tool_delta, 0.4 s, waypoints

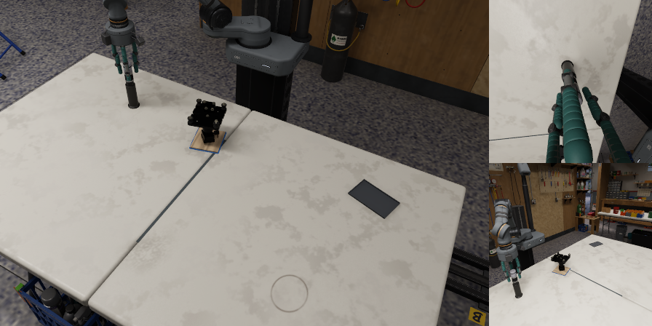R -415 938 1415, 0 100 0, -21 0 98, 54. Base. Camera 1098, 3 71 71, 100 -4 0

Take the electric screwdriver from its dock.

R500500500500500500458 B500500500
